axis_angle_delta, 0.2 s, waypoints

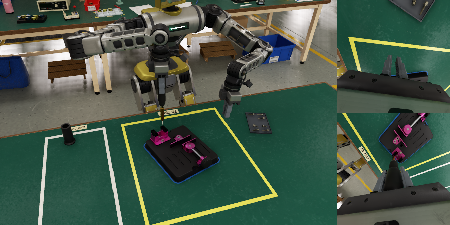R 382 -212 261, 0 0 -100, 92 -38 0, 34. L 435 74 81, 2 -10 -100, 96 -28 4, 12. Base. Camera 1231 -603 841, -72 36 -60, 45 89 0

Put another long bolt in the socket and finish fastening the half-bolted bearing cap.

right position: 0.0 0.0 0.1; rotation: 0.18 -0.29 -0.94 0.6; gripper: 2.4
left position: 1.6 9.5 -0.9; rotation: 0.33 0.00 -0.94 9.0
base: 0.0 0.0 0.0
